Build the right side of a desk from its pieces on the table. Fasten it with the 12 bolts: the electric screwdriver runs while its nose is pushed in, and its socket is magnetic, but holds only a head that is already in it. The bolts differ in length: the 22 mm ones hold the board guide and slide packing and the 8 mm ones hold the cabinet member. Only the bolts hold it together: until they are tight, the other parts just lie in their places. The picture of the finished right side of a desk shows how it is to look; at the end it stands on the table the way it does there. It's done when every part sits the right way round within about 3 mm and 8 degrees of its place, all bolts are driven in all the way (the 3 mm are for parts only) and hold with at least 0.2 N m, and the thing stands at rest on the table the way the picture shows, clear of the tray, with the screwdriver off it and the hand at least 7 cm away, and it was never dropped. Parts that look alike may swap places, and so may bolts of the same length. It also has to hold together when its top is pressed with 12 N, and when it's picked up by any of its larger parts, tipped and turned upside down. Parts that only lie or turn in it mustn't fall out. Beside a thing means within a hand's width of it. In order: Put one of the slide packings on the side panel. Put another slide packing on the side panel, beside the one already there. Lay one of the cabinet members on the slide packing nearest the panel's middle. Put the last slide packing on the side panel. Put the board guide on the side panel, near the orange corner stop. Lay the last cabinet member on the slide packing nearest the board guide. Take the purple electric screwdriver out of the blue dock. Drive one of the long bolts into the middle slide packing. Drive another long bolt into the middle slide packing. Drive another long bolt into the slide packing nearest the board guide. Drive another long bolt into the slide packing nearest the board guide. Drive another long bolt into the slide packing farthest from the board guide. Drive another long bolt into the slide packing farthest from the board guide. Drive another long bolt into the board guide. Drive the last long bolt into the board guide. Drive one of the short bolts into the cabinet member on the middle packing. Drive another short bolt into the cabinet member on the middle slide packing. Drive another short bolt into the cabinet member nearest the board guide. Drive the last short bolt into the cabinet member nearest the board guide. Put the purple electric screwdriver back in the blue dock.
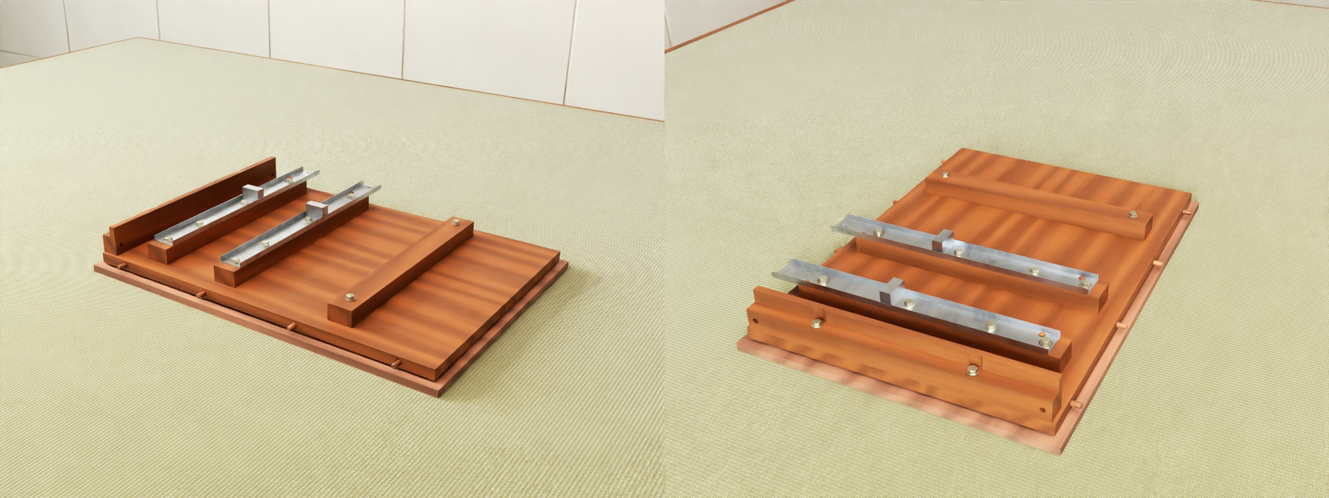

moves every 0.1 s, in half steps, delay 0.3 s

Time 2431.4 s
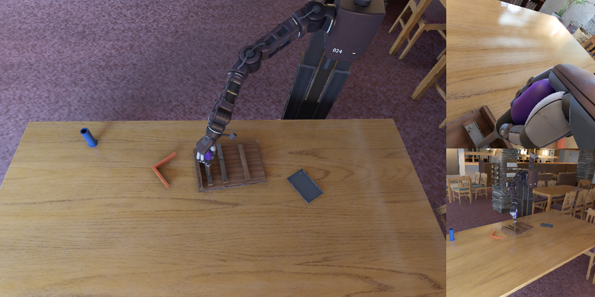C559 R486757390509598485420499440021t516522604i519554604m505556604r492536547l482535543e529693468

hold
hold
R502506498
hold
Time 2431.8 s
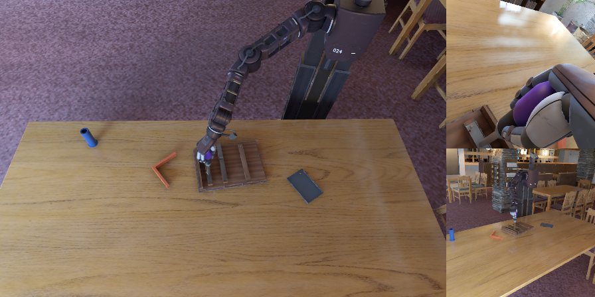C559 R486756390510598485420499440021t513522604i519553604m506557605r492536547l482535543e528692469

hold
R500506498t502527490i499491498m499488496
R502500498t502525491i499493498m499489496
R502496500t501517496i500495499m500493498
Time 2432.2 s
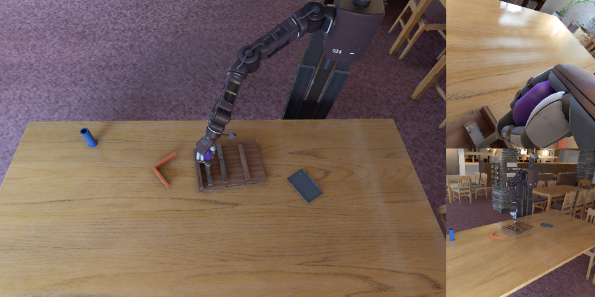C559 R486756390510598485420499440021t513522604i519553604m506557605r492536547l482535543e528692469

Rt500504499i500499499m500498499
Rt500499500i500502500m500501500
R502502500t500498500i499503500m500503500
hold
